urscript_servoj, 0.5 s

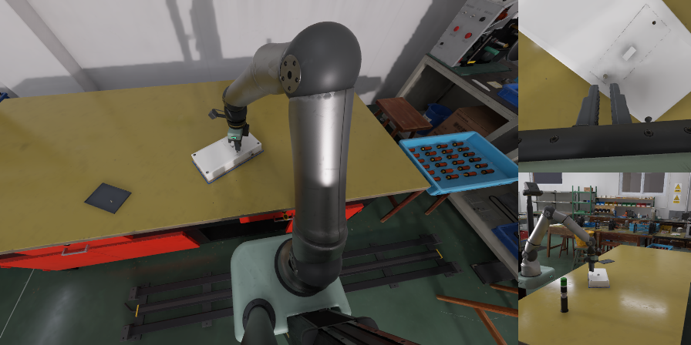R joints -3 24 16 107 -5 47 -52, 508 145 97, 2 5 -100, 96 -28 0, 13. Torso joints 404. Base. Camera 2 139 643, 55 -9 -83, -16 -99 0
servoj([-0.0567, 0.4246, 0.2778, 1.8749, -0.0956, 0.8253, -0.9120])
rq_move(225)
set_torso([0.404])
set_base([0.000, 0.000, 0.0000])

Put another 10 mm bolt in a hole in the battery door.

servoj([-0.0678, 0.4167, 0.2735, 1.8530, -0.1003, 0.8648, -0.8937])
set_base([0.000, 0.000, 0.0001])
